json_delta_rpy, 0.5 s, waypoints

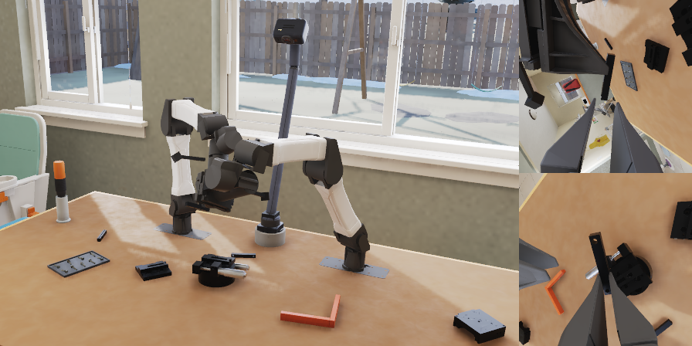R 324 -63 222, 52 21 -83, -26 -88 -39, 10. L 367 -13 250, -25 -88 -40, 58 20 -79, 24. Camera 1555 667 728, -87 -40 -28, -42 91 2

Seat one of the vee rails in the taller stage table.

{"right": {"position": {"x": -0.7, "y": 5.8, "z": -11.6}, "rotation": {"roll": 1.5, "pitch": 4.3, "yaw": -4.2}, "grip": 0.00}, "left": {"position": {"x": -63.9, "y": 86.4, "z": 20.1}, "rotation": {"roll": 14.7, "pitch": -27.9, "yaw": -3.1}}}
